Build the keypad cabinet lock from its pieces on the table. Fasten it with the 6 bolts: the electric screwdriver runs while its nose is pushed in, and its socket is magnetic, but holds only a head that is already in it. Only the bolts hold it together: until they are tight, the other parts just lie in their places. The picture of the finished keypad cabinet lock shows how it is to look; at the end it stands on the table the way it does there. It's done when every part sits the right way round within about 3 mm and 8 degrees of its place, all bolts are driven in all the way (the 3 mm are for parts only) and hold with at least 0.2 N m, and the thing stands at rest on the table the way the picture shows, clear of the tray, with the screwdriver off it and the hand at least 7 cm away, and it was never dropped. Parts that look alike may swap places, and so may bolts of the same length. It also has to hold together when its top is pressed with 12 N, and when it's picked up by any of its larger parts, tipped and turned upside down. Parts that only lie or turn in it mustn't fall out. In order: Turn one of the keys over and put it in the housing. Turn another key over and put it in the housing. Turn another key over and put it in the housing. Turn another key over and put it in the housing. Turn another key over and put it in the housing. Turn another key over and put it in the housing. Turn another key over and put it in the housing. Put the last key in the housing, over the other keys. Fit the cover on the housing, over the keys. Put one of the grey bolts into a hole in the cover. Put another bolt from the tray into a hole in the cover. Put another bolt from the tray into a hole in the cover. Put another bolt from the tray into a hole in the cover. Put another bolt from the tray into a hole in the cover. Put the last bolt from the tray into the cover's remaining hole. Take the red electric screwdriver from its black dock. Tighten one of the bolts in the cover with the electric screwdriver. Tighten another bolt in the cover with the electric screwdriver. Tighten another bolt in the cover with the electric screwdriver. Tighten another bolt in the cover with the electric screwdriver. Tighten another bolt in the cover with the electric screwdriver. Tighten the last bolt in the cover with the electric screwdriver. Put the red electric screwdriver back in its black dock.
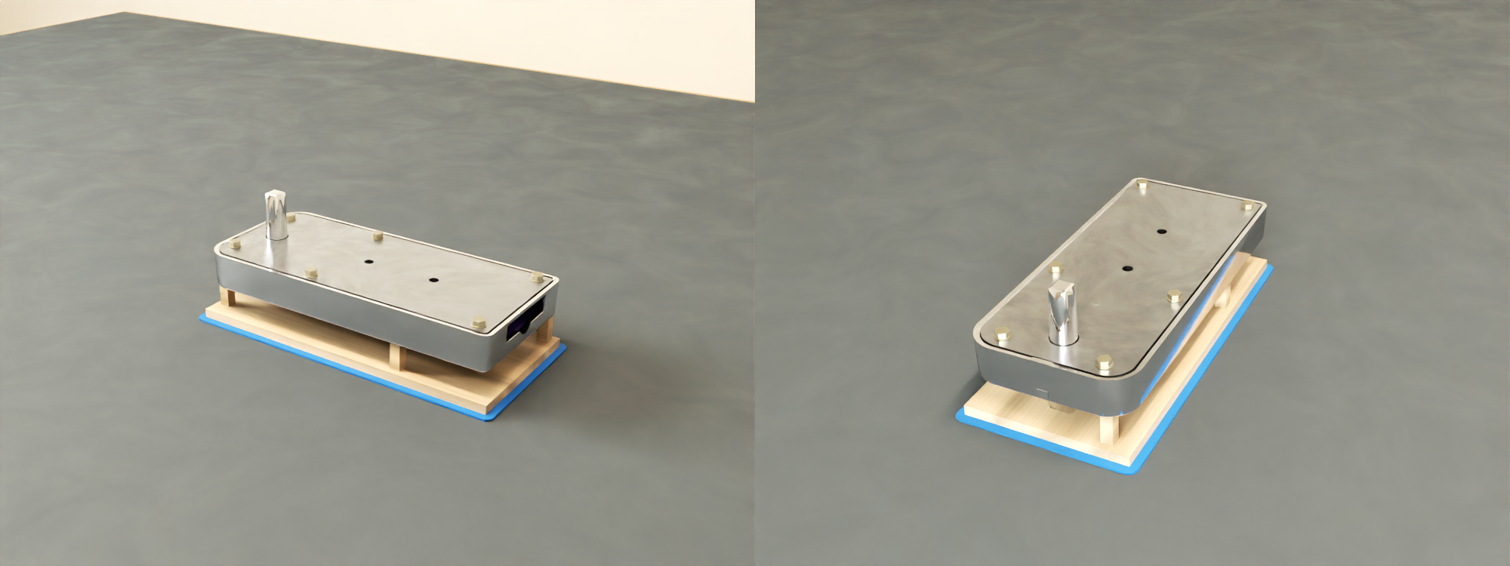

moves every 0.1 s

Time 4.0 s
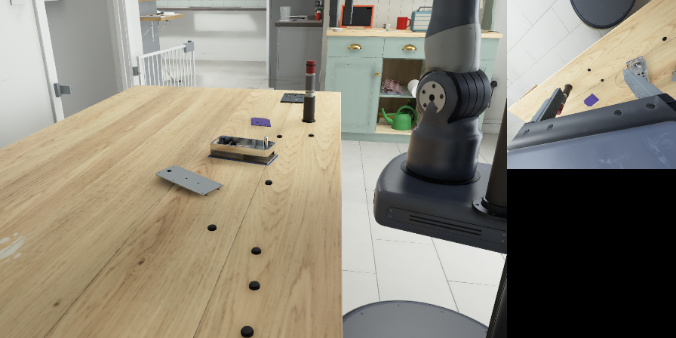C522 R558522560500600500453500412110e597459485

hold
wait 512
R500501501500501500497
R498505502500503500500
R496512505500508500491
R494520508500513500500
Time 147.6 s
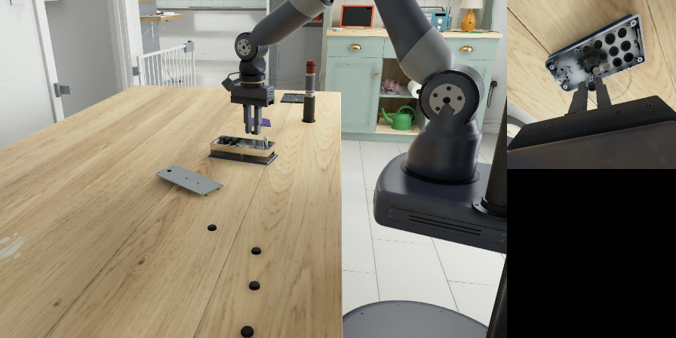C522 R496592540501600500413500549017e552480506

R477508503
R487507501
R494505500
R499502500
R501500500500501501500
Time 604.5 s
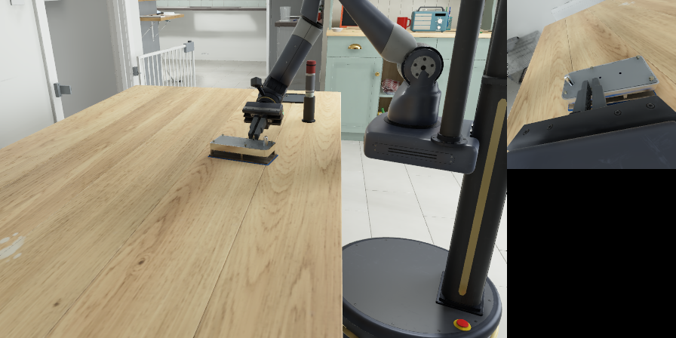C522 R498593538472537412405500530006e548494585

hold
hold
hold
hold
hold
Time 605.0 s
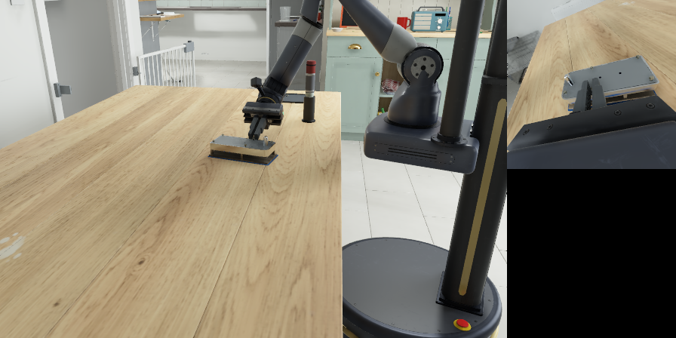C522 R498593538472537412405500530006e548494585

hold
hold
hold
hold
hold
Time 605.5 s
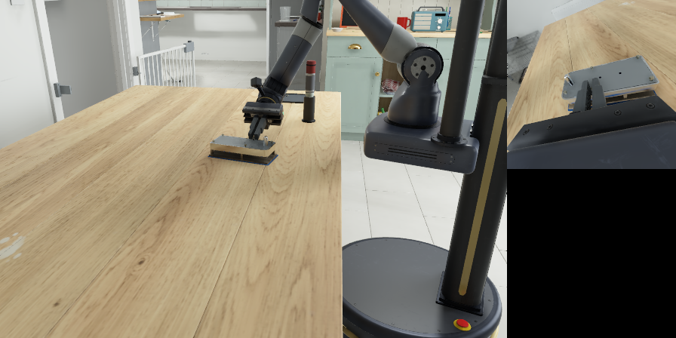C522 R498593538472537412405500530006e548494585

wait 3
R501500499
hold
R500501499500500500514
R500500500500500500506
R501500500
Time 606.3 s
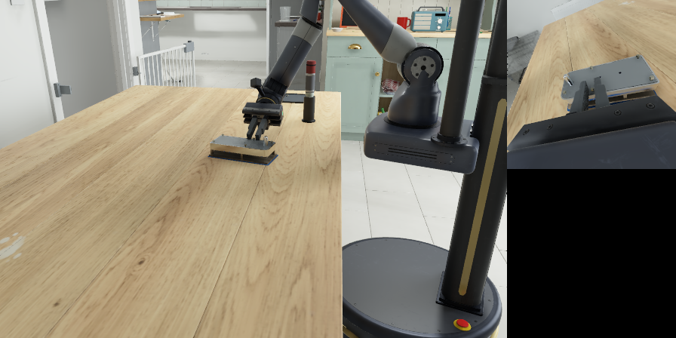C522 R498594538472538412405500530012e548494585

hold
R501499500
hold
hold
hold
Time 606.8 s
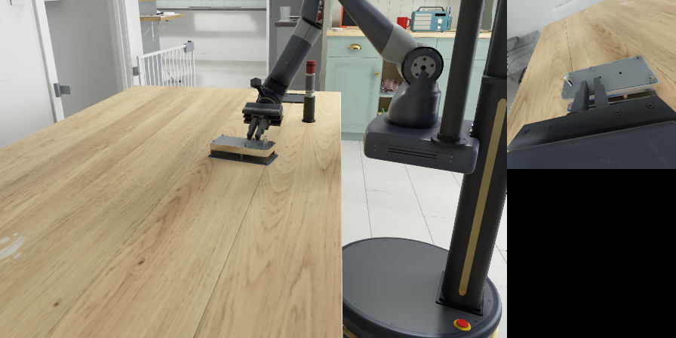C522 R498594538472537412405500530012e548494585

hold
hold
hold
hold
hold
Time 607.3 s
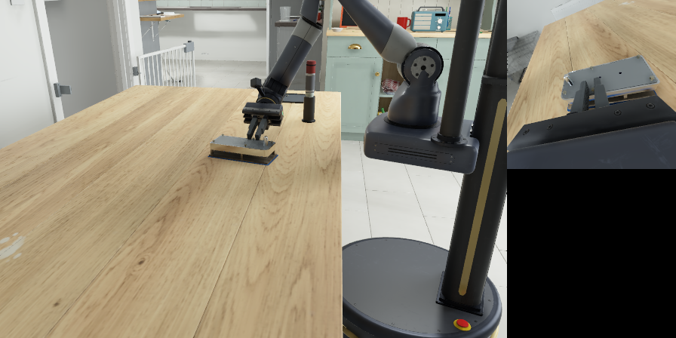C522 R498594538472537412405500530012e548494585

hold
hold
hold
hold
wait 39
R501498500
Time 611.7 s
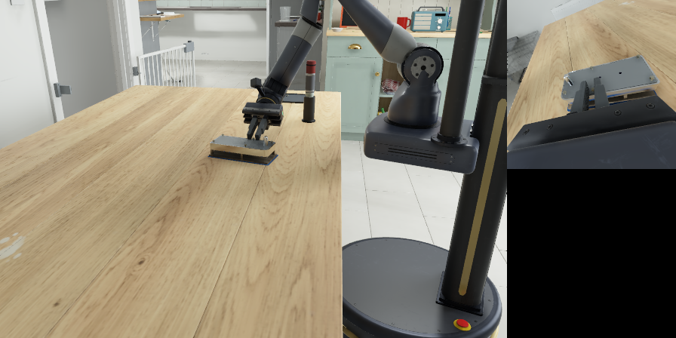C522 R498594538472537412405500530012e548494585

R501496500
R500493501
R498489503501499502500
R494485507503498504500
R489484511505496506500
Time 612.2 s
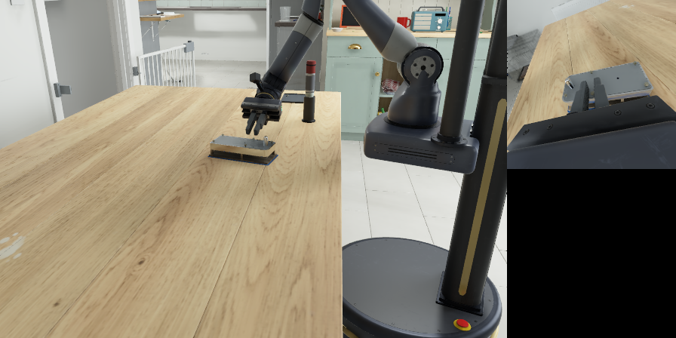C522 R497589539472538412404497529012e551491585

R484485516506494509500
R479486520507493512500
R479487524508493514500
R484489527508492515500
R491492530508491515504
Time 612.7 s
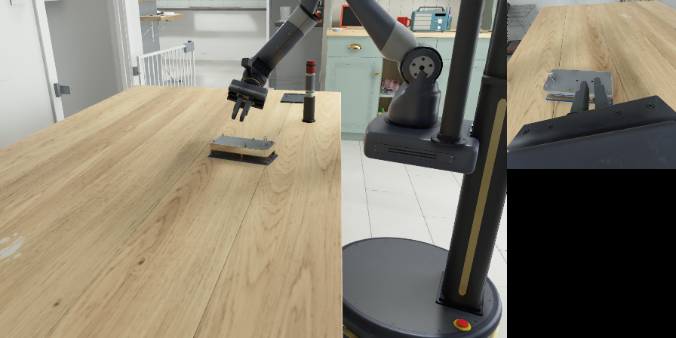C522 R487583550474544414405472514012e553490589

R498496533509491514500
R505498536509491514500
R509499538509491514497
R510499539509491514500
R511499540509490514500
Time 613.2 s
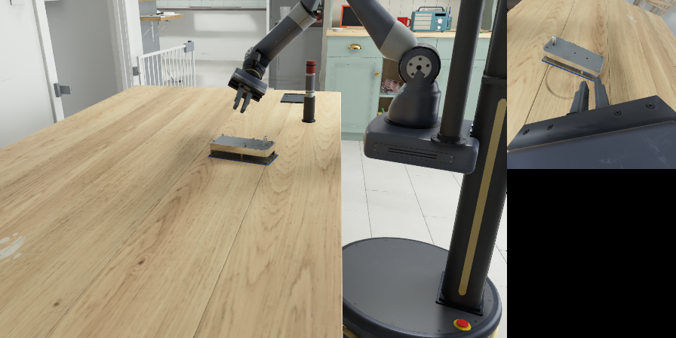C522 R488582570476551418415448492013e556489598

R511500542509490514500
R510500542510490514500
R510500543511489514500
R511500543511489513504
R511501545511489513500
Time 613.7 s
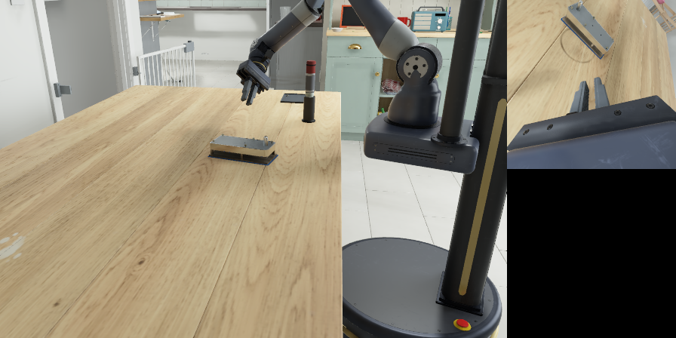C522 R493582593477560423436432466017e561489607

R511501546511488513500
R512501547512488513500
R512501547513488512500
R511500547513487511500
R511501548513487511503
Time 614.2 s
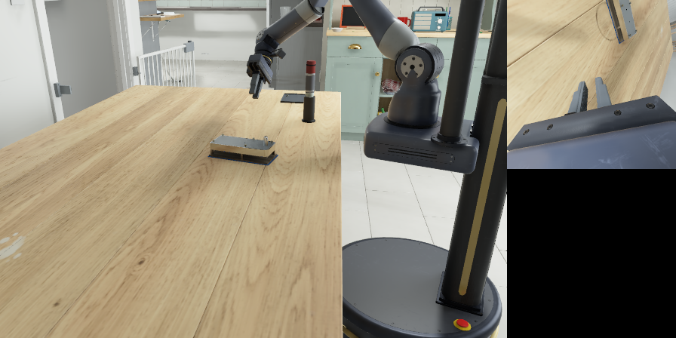C522 R499583618478571433463430438017e565490616

R512501549513487511500
R512501548513487509496
R512501548513486508500
R512501548513486508500
R511501547513487508500
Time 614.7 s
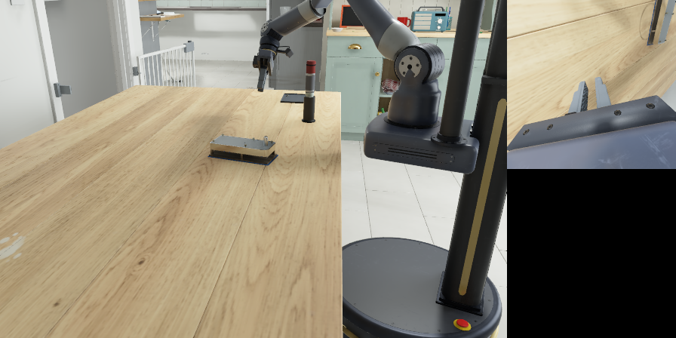C522 R505583645480582446494444418016e569494625

R511500548513487507500
R511499549513486505500
R511500548512486504500
R510500548513486504500
R511499549513486503500
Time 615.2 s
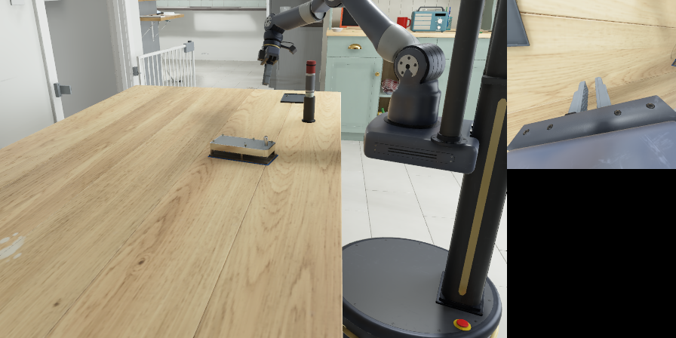C522 R510584672484591461522465409016e570502633

R511499549512486502500
R511500548512486501500
R512501545512487501500
R515503542512487500500
R520508539512486499500
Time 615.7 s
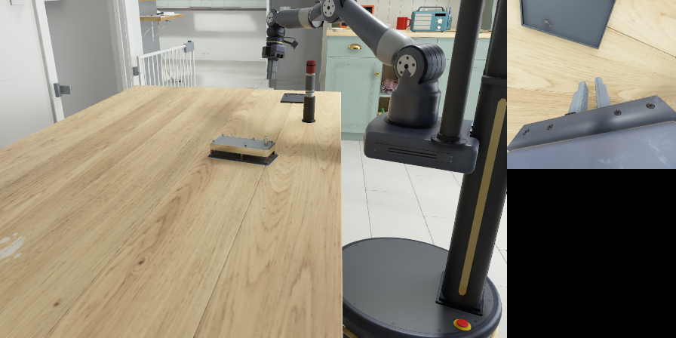C522 R517584698490597478546485413016e571515642

R525514532511486497500
R530518527510487496500
R532521523510488497500
R530522519510489497500
R524519514508491497500
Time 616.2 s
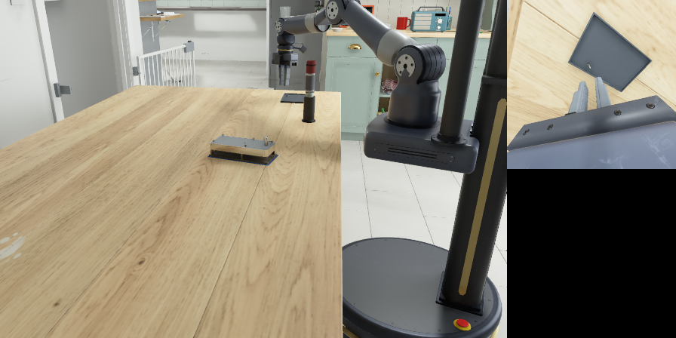C522 R532595712498600495565497424016e576515645

R517515509505494498500
R509509505
R504504501501499500500
hold
R501499499501500500500
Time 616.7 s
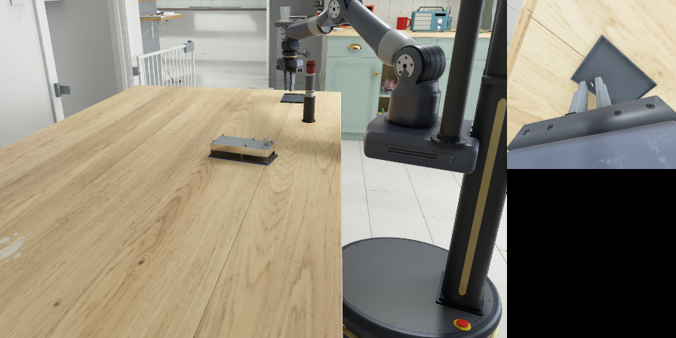C522 R536600715500600500570500429016e577515646

hold
hold
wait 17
R500499500500500500496
R500501499500502500500
R499504498500503500500
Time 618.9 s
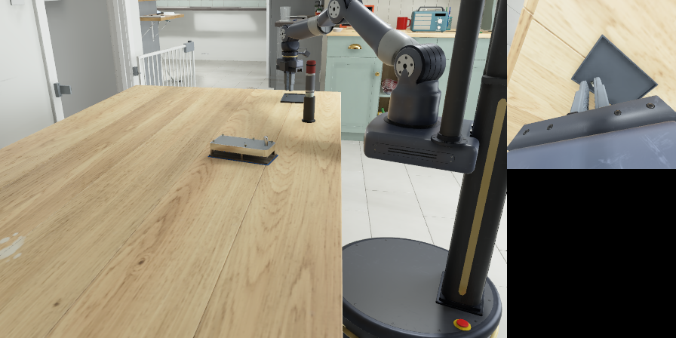C522 R536600715500600500569500428012e577515646

R499506498
R498506499
R498505498
R499504498
R500503498
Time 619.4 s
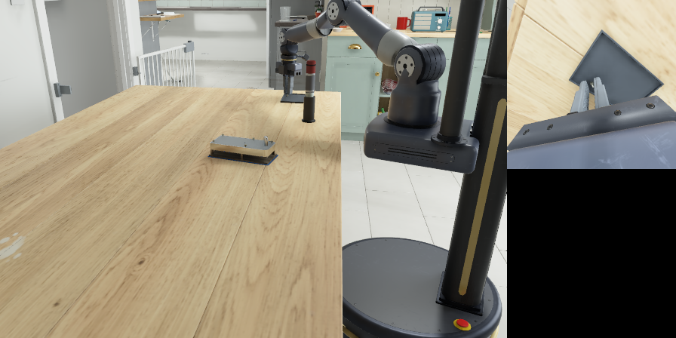C522 R535603715501600500568500427012e576516646

R500502499
hold
R500500499
R500500499
hold
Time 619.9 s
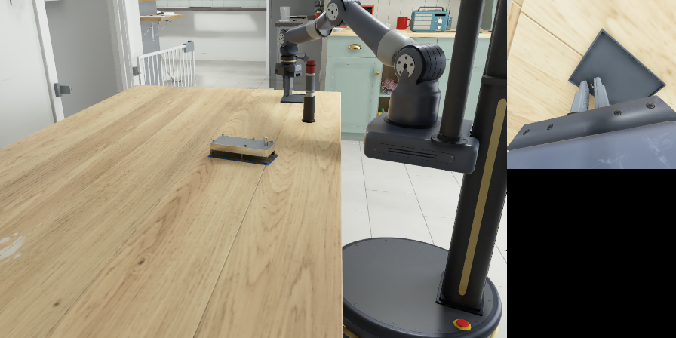C522 R535604715501600500568500427012e576517646

hold
R500499499
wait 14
R501500499500500500497
R501500499500500500509
R501499499500500500497
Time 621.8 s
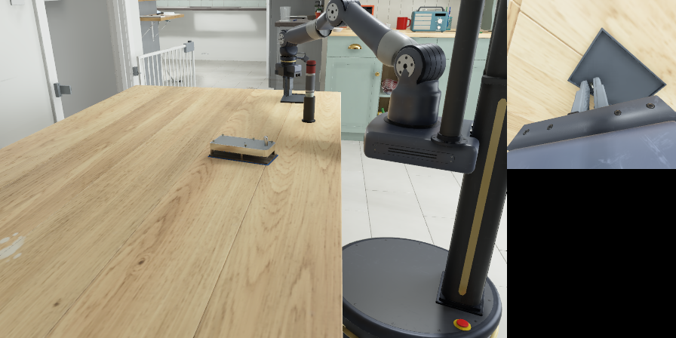C522 R535604714501600500568500427011e576517646

hold
hold
R500499500500500500497
hold
R501499499
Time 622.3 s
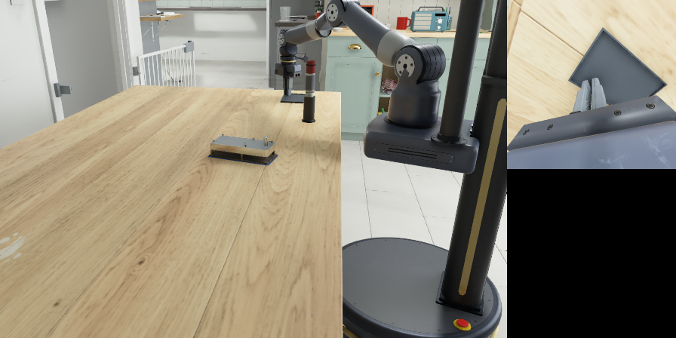C522 R535604715501600500568500427006e576517647

hold
R501499497500500500509
R501500497
R501500497
R502500497
